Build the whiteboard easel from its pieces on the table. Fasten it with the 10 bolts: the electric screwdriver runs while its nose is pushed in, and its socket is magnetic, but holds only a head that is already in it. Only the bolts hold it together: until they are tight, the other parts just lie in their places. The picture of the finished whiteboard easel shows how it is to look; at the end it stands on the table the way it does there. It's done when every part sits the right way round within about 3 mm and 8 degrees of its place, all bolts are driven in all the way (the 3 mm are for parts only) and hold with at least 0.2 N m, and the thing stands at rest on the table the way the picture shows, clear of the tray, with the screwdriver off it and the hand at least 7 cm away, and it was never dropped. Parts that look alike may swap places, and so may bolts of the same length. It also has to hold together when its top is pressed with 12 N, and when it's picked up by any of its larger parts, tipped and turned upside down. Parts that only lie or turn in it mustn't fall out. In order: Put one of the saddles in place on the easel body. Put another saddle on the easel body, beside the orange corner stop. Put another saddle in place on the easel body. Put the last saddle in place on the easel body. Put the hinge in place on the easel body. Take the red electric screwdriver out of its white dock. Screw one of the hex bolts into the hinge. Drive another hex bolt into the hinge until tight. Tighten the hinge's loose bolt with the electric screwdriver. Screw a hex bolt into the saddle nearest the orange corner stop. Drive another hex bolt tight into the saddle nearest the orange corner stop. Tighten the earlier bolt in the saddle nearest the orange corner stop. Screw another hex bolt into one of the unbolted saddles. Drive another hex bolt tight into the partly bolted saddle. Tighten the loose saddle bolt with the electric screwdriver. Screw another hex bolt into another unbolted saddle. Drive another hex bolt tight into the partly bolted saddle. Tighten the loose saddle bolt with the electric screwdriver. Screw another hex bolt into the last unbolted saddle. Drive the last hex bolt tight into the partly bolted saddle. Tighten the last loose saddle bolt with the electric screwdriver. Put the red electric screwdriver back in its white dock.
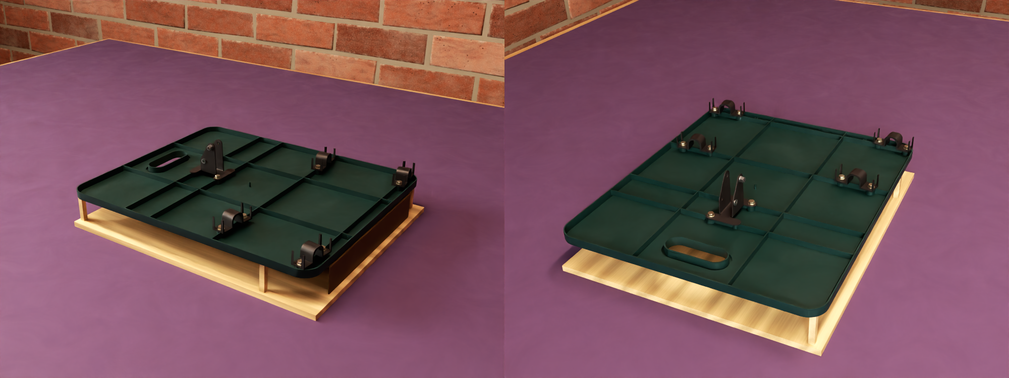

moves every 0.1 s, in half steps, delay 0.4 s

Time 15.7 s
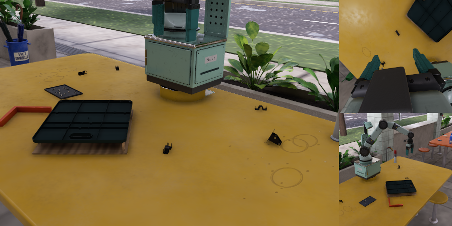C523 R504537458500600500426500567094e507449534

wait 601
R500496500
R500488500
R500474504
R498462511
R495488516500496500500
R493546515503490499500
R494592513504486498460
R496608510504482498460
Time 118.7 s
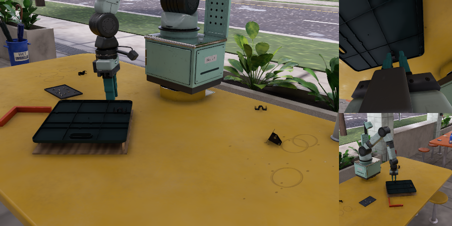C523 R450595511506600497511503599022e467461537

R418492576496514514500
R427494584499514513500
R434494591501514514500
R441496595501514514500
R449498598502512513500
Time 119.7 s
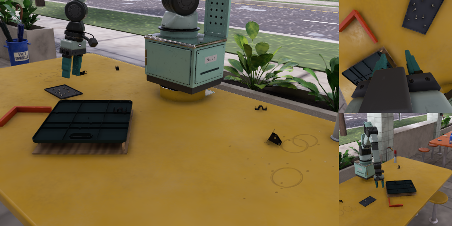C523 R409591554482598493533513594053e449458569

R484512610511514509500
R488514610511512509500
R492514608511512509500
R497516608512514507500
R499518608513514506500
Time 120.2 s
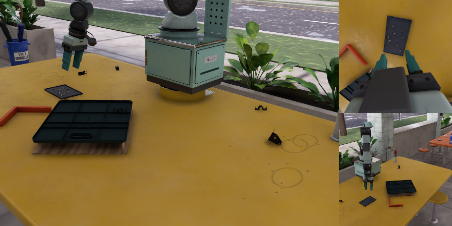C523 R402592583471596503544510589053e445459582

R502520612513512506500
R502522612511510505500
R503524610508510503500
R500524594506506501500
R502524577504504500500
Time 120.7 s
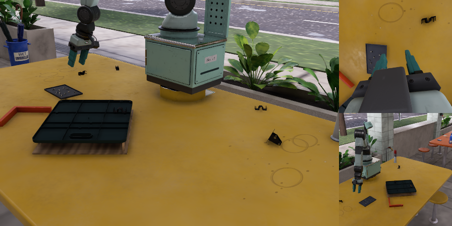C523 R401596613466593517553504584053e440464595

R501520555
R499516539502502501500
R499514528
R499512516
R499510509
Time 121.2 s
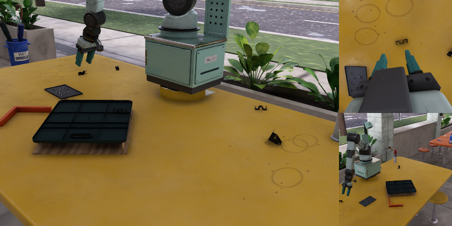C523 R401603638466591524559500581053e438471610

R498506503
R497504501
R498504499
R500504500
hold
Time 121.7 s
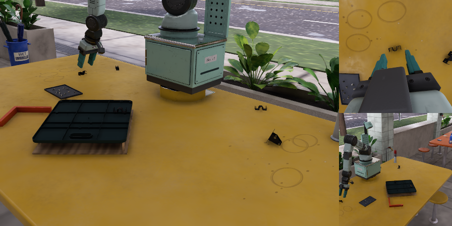C523 R401606644466591525559500581053e437474614

hold
hold
hold
hold
hold
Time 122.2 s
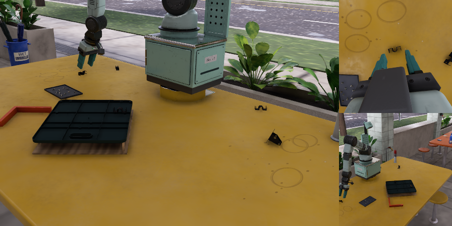C523 R401607643466591525559500581053e436475614

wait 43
R497506501500498500500
R497514501
R494526501500496500500
R493534500500492500500
R493532503
R493526503
R496518502500498500500
R496510502500498500484
R499506502
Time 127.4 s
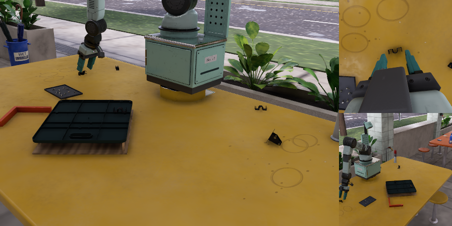C523 R399613644465591524556500583053e434481616

hold
hold
hold
R500500500500500500493
R500500500500500500504
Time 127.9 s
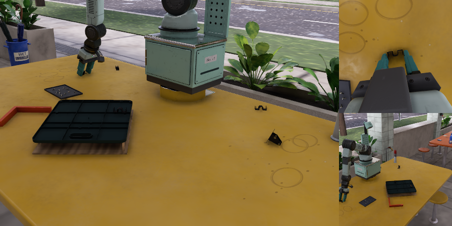C523 R398616644465591523555500584041e433484617

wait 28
R500492500
R499482497
R495472485
R490466470499502497500
R479460447495506492500
R471458428491512488500
R469462417485516482500
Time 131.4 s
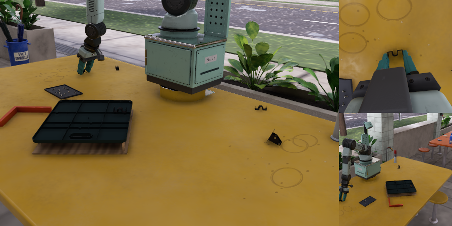C523 R398613643465591523555500584041e434481616

R468470415480520478500
R470474416475522475500
R472478419474522474500
R472478417474522474500
R475480414471522475500
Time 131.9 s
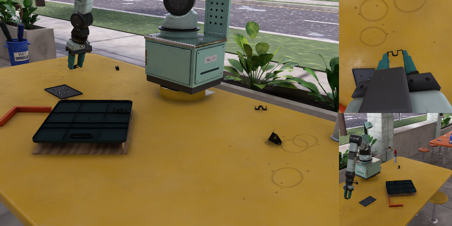C523 R391603624479596517564501577041e434473598

R481482413468520476500
R488484413467520477500
R493486413469518478500
R497488414468518480500
R503490412465518481500
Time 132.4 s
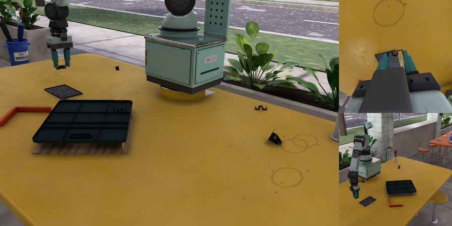C523 R384597602503600493579502562041e432475592

R510492415465518481500
R519492413464518482500
R525496414464518482500
R530498417463516484500
R538502420463516484500
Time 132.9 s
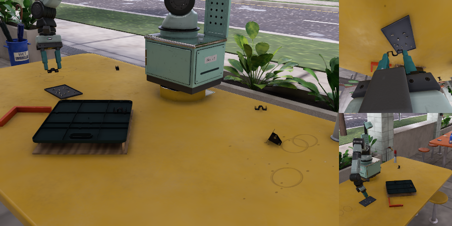C523 R384594578518591462588502547041e429481595

R543504423462516486500
R546506422461516487500
R549508424461516487500
R552510424462516489500
R551512426470514491500
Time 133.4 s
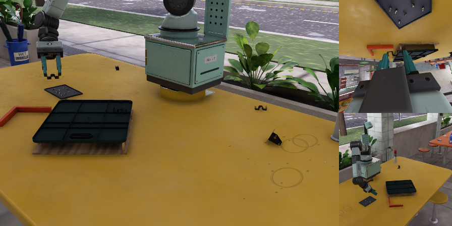C523 R393593556522569431595502532041e427487602

R549514429478510494500e492548528
R542516439485506498500
R530516455491504499500
R521514466
R515516476
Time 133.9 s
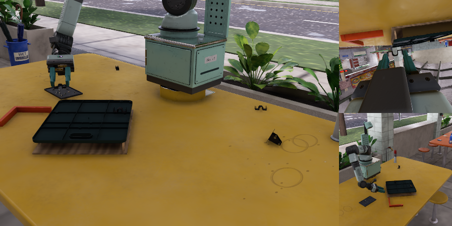C523 R406596535517543411598500519041e425499611

R506514490
R504514498
R500510500
R500508500
R500506500
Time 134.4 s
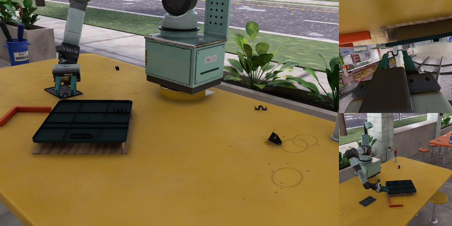C523 R411600527516539409599501517041e424505611

R500504500
R500502500
hold
hold
hold
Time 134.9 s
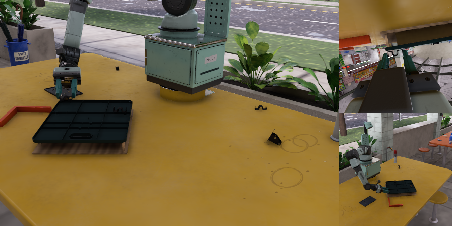C523 R411602527516539409599501517041e423507611

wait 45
R500502500
R498504499
hold
hold
hold
hold
hold
hold
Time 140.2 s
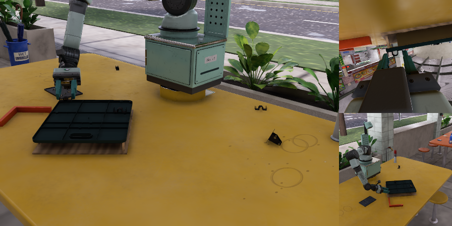C523 R411603527516539409598501517041e423507611

hold
hold
hold
hold
R500500500500500500515
R500500500500500500508
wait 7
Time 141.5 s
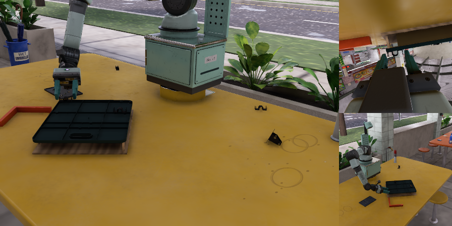C523 R411603527516539409598501517049e423507611

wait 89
R499496506
R498490515
R497480528
R494474543501500503500
R499472570504502505500
R508474597506506509477
R516480607510508514500
R520486604515508518500
R520488601518508520500
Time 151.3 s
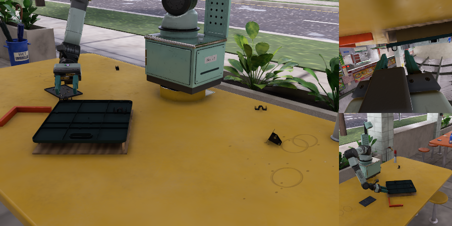C523 R410598534515540410599502517049e426500616

R516490599521508520500
R515494601525510520500
R516496599525508520500
R520496601526506519500
R522496605528506515500
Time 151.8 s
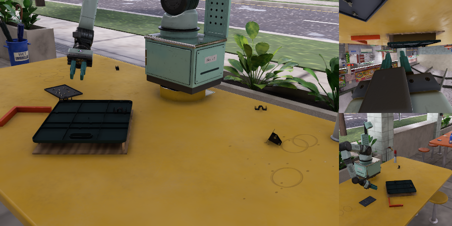C523 R415594562501553415598515510026e439485632

R520498604529506513500
R519500599529506511500
R518500596531504507500
R517498598532504506500
R517502598533502504500
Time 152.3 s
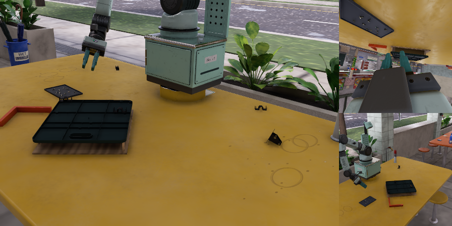C523 R420592590484571431595530509026e454472639

R519506599533502499500
R519506599534500495500
R519506599533500492500
R519506603531498488500
R516508599528498485500
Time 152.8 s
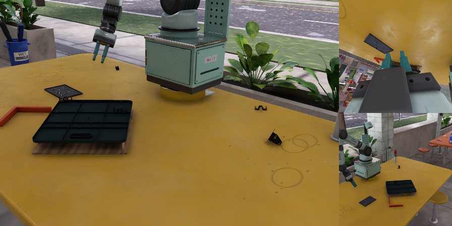C523 R425593616477586454594532515026e462464639

R515512598526498481500
R516518599523498479500
R518524596516496482500
R518530593511498483500
R515532575507500488500
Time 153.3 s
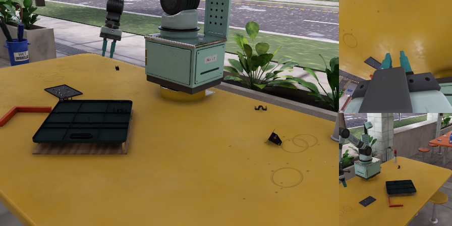C523 R430594644487597480596517523026e456463631

R511528551
R508524536501498498500
R504520524
R502518513
R501514506
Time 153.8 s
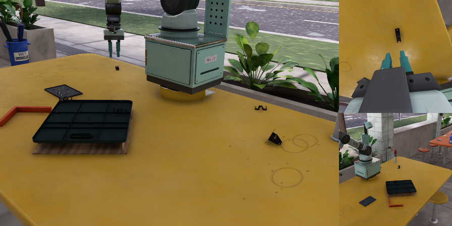C523 R434601667501600491597501526026e448473634

R501510503
R501508503
hold
R500504500
hold
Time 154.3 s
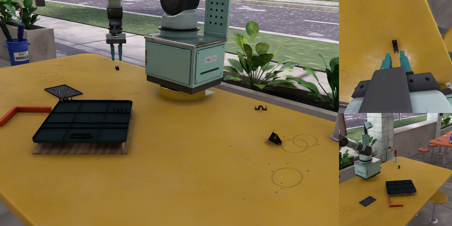C523 R435606671502600491596501526026e448478638

hold
hold
hold
hold
hold
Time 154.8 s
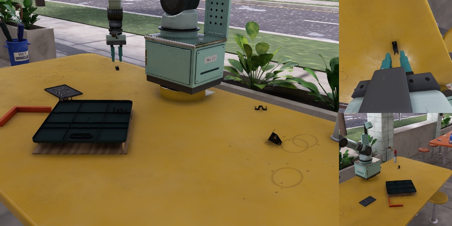C523 R435607672502600491596501526026e448478638

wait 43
R502504501
R500512500
R501524498501502498500
R501534498
R502538497
R499530497
R499520497
R500512500
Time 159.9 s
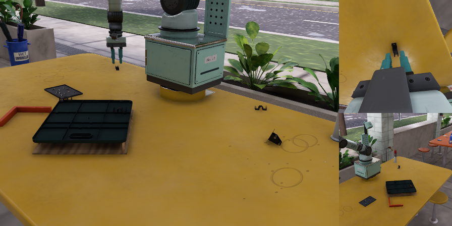C523 R435612671503600491597500525026e446482640

R500508500500500500483
hold
hold
hold
hold
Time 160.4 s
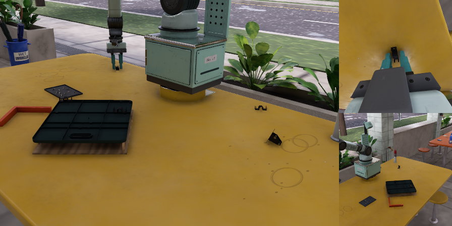C523 R435617671503600491597500526026e446486642

hold
hold
R500500500500500500490
hold
hold
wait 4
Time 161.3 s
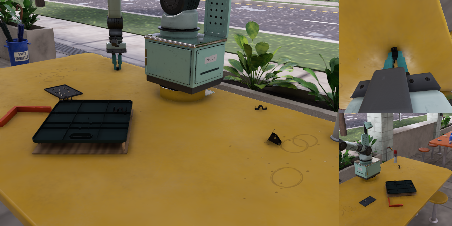C523 R435617671503600491597500526014e446486642

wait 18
R500498500
R500490500
R499480497
R498468487
R496456472500498500500
R495446447500494500500
R492442425500490500500
R491448408500484500500
R492460406498480499500
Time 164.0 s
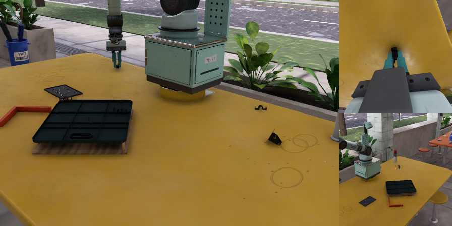C523 R435612669502600492597500526014e446480638

R491468405498476499500
R487476403500472500500
R485480402500470500500
R487484403498470499500
R489488399498470499500
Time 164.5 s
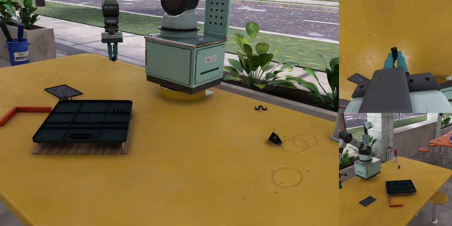C523 R433599648503600492592500538014e447465621

R491494400499470502500
R490494398499470502500
R490496402500472500500
R488498398500470500500
R487500400500470500500
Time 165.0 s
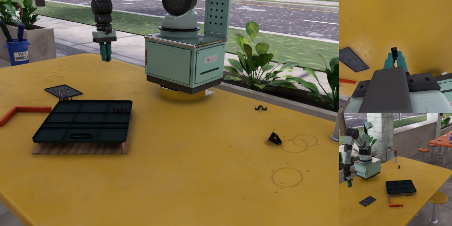C523 R430595621505600493578500562014e447459605

R487498400500470500500
R488496398497470501500
R488498398497472501500
R491500400500472500500
R492502399500470500500
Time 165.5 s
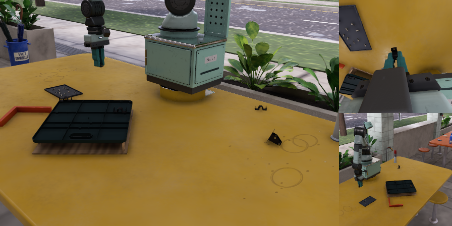C523 R427594594507600495558500581014e446458585

R490502402499470502500
R489500404500470500500
R487500400500470500500
R487502400497472501500
R487504400497472501500
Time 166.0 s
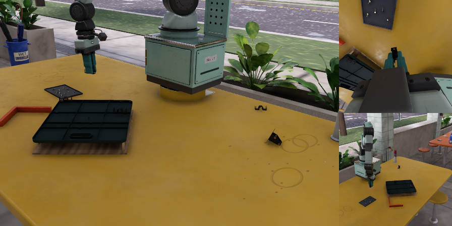C523 R424594567508600497533501594014e449459566

R488508401500470500500
R488508401500472500500
R490508395500474500500
R491510393499478502500
R492512403499484502500
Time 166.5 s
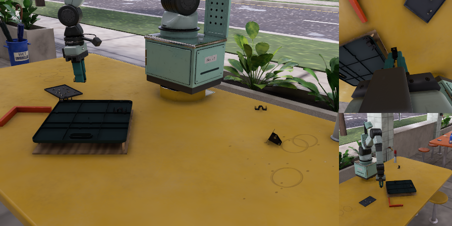C523 R421594540508600498506501600014e452464549

R492514410498488499500
R494518430
R494522452499496502500
R496520469499498502500
R497518482
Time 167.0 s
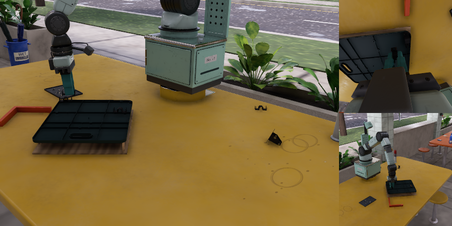C523 R418597513508600500486501599014e455474535

R499516490
R498514496
R498510499
R499508502
hold
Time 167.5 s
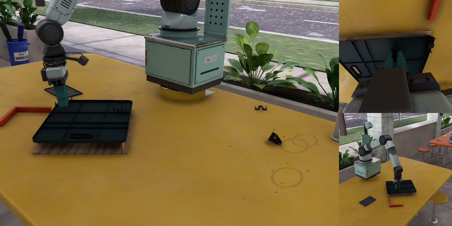C523 R417602503508600500483501599014e454480530

R499504502
hold
hold
hold
hold
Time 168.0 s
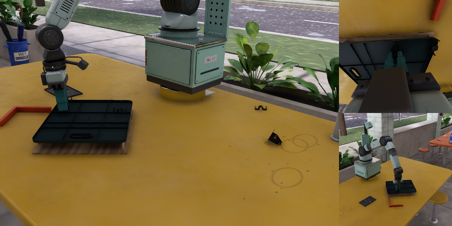C523 R417604502508600500483501599014e453481530

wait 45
R498502499
R498504499
R498504499
R500504500
hold
R500502500
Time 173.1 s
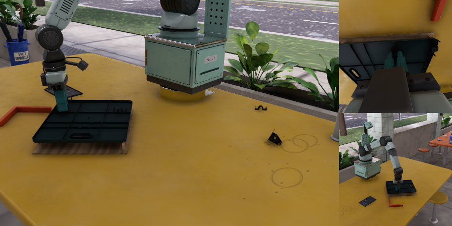C523 R416605502508600500483501599014e453482530

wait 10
R502500501
hold
hold
hold
hold
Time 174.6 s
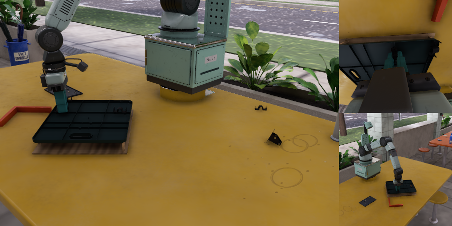C523 R416606502508600500483501599014e453482530

hold
hold
hold
hold
hold
hold
R500500500500500500515
R500500500500500500509
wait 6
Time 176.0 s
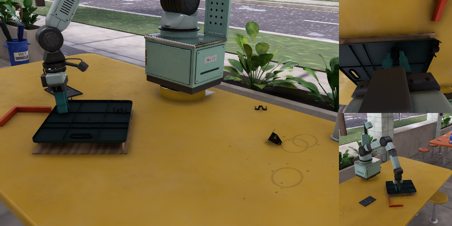C523 R416606502508600500483501599023e453482530

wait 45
R500498500
R500492500
R500484500
R503470499
R508458495
R540458485500498500500
R576464472500494500500
R599474465499490497500
R606482462499488497531
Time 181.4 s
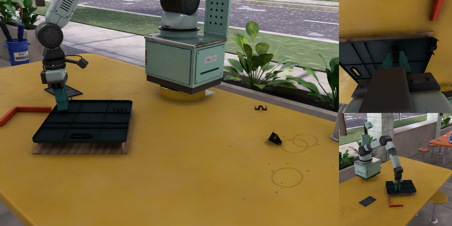C523 R417601502508600500484502599023e455478531

R604490465500484496500
R601492466500480496500
R601492466500476496500
R601492466500476496500
R602494469501476494500
